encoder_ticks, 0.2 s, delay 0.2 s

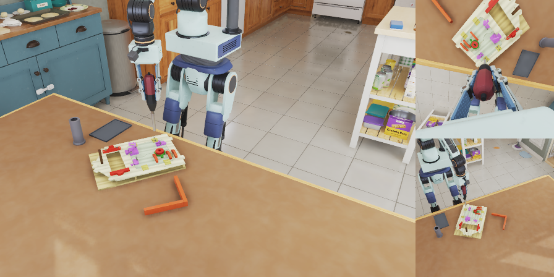R joints -9 32 9 105 -6 45 -7, 487 137 224, -2 1 -100, 48 -88 -2, 34. Torso joints 429. Base. Camera 1338 923 773, -71 -46 -54, -54 84 0
1944,2408,2151,3244,1983,2555,1964,34,429,0,0,2048

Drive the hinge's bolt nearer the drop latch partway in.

1944,2406,2151,3245,1983,2556,1964,0,429,0,0,2048
